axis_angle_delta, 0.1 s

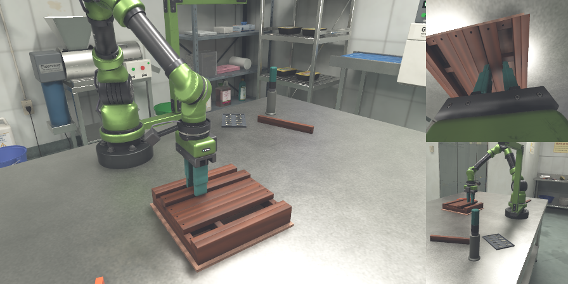R 367 13 66, 0 0 -100, -99 13 0, 26. Camera 847 -312 432, -72 56 -41, 62 78 -2

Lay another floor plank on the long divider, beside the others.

position: 0.1 0.0 -0.2; rotation: 0.82 -0.57 0.12 0.1; gripper: 0.0
